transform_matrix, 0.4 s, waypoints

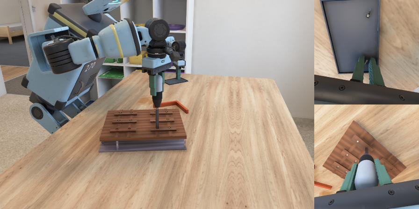R 550 -387 975, 0 -1 -100, -34 -94 1, 36. L 473 451 776, 0 0 -100, -50 87 0, 12. Base. Camera 779 -1251 1286, -24 89 -38, 97 25 -1
right matrix: 0.941 -0.338 -0.001 0.550 -0.338 -0.941 -0.005 -0.387 0.001 0.005 -1.000 0.975; gripper: 0.036
left matrix: -0.868 -0.497 0.002 0.473 -0.497 0.868 -0.002 0.451 0.000 -0.003 -1.000 0.776; gripper: 0.012
base: 0.000 0.000 0.000

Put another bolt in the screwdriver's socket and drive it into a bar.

right matrix: 0.941 -0.338 -0.003 0.550 -0.338 -0.941 -0.003 -0.387 -0.002 0.004 -1.000 0.968; gripper: 0.001
left matrix: -0.868 -0.497 0.001 0.480 -0.497 0.868 -0.002 0.453 0.000 -0.002 -1.000 0.777
